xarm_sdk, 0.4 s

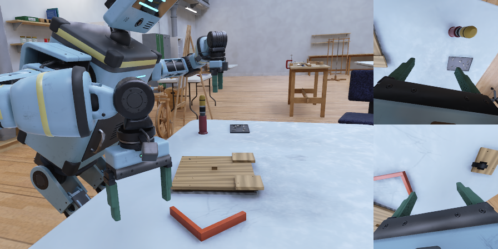R 405 -446 107, -1 0 -100, -58 -81 0, 100. L 399 347 233, 0 0 -100, 1 100 0, 100. Base. Camera 647 -889 385, -30 92 -24, 95 30 -4
right.set_servo_cartesian([404.8, -446.4, 107.0, 180.0, 0.4, -35.8])
right.set_gripper_position(769)
left.set_servo_cartesian([398.7, 346.8, 233.1, 179.8, 0.2, 179.2])
left.set_gripper_position(770)
base.move(0.0, 0.0, 0.0)

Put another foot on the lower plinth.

right.set_servo_cartesian([353.7, -531.5, 104.9, 179.7, 0.6, -48.8])
left.set_servo_cartesian([398.6, 346.8, 233.2, 179.7, 0.2, 179.2])
base.move(-0.1, 0.2, 0.0)
